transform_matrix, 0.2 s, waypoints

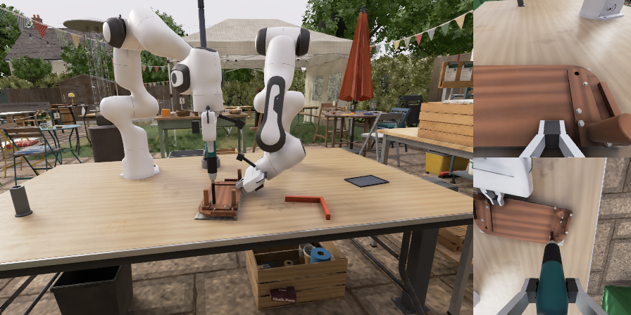R 544 -13 225, 0 1 -100, 100 -6 0, 31. L 395 94 34, -21 -83 -52, -97 24 -1, 0. Camera 1301 -38 380, -96 13 -25, 14 99 -3
right matrix: 0.061 0.998 0.002 0.544 0.998 -0.061 0.005 -0.013 0.005 0.002 -1.000 0.225; gripper: 0.031
left matrix: -0.132 -0.970 -0.206 0.395 -0.507 0.244 -0.827 0.094 0.852 -0.005 -0.524 0.034; gripper: 0.000

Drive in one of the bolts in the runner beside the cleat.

right matrix: 0.071 0.997 0.003 0.544 0.997 -0.071 0.006 -0.013 0.006 0.003 -1.000 0.222; gripper: 0.022
left matrix: -0.126 -0.971 -0.205 0.393 -0.513 0.241 -0.824 0.094 0.849 0.002 -0.528 0.029
